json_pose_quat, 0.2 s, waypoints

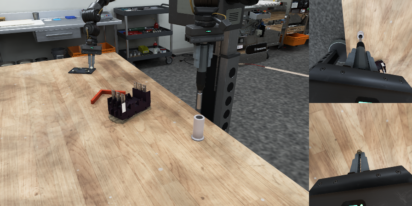R 498 -428 69, 25 24 -94, 93 -34 16, 5. L 488 387 285, -1 0 -100, 92 -39 -1, 29. Base. Camera 1113 913 540, -56 -70 -44, -78 63 -1
{"right": {"position": [0.498, -0.428, 0.069], "rotation": [0.026, -0.801, -0.572, -0.175], "gripper": 0.005}, "left": {"position": [0.488, 0.387, 0.285], "rotation": [0.001, -0.834, -0.552, 0.004], "gripper": 0.029}, "base": [0.000, 0.000, 0.000]}

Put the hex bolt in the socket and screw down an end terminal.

{"right": {"position": [0.496, -0.378, 0.080], "rotation": [0.048, -0.806, -0.540, -0.239], "gripper": 0.000}, "left": {"position": [0.489, 0.363, 0.295], "rotation": [0.001, -0.834, -0.552, 0.002], "gripper": 0.000}}
